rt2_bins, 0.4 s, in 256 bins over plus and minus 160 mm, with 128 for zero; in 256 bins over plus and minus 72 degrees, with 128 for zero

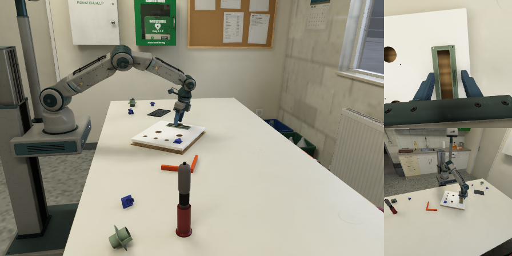R 656 38 61, -22 13 -97, 54 84 -1, 50. Base. Camera 452 -1444 569, 18 92 -34, 98 -18 2

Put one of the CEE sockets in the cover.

0 108 172 140 127 126 132 105 128 128 128
